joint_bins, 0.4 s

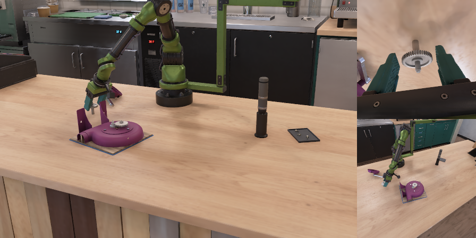R joints -19 36 -50 124 -15 31 79, 282 -242 45, -13 -48 -87, 96 -26 0, 60. Camera 1647 826 614, -84 -41 -36, -43 90 -2

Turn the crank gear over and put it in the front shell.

131 131 130 127 130 125 128 154
